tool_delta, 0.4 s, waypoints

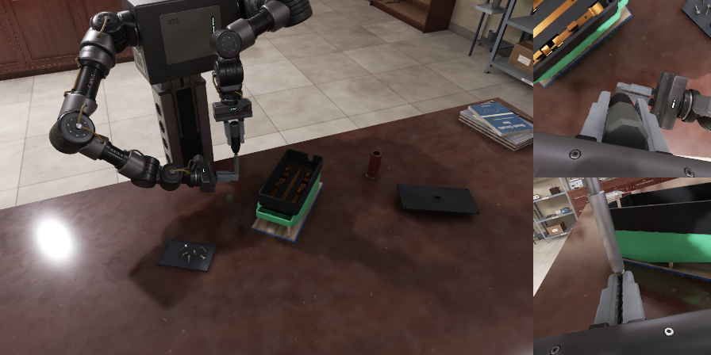R -108 850 1025, 94 21 27, 28 0 -96, 4. L -97 702 1022, 6 97 -22, -96 -1 -27, 29. Base. Camera 922, 0 64 77, 100 0 0

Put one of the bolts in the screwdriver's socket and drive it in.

R502500500500501500496 L499500504500500500471 B500500500
